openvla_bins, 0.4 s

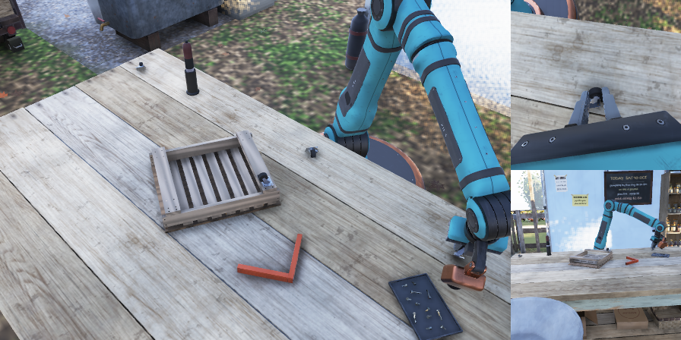R 490 180 1043, 16 42 89, 93 23 -28, 23. Base. Camera 889, -1 -73 -68

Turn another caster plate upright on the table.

127 134 129 140 132 123 48 128 128 128
